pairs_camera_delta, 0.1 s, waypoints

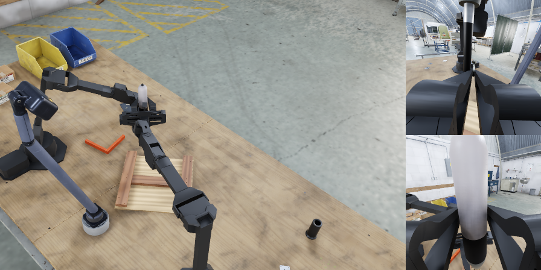R -219 -124 1414, -16 -67 72, 99 -5 16, 32. L -239 -3 1516, 25 75 -62, -96 12 -25, 2. Camera 1339, 10 -72 -69

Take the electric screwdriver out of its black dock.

R: position x=+0 y=-1 z=-1 rotation rx=+0.0 ry=+1.2 rz=+1.3 grip=-10 | L: position x=+0 y=+0 z=+0 rotation rx=+0.2 ry=-1.4 rz=-1.3 grip=-2
